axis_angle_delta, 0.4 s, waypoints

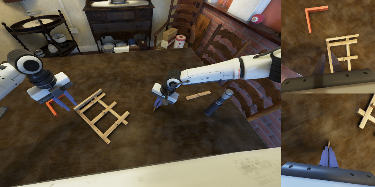R 468 -148 21, 11 16 -98, 54 82 19, 4. L 456 298 136, 1 0 -100, 69 -73 0, 27. Base. Head -7 53. Camera 144 -9 590, 60 -8 -80, -13 -99 0

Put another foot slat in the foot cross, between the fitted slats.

right position: 0.0 0.0 0.0; gripper: 0.0
left position: -5.7 3.3 3.0; rotation: -0.46 0.89 -0.08 0.7; gripper: 2.8
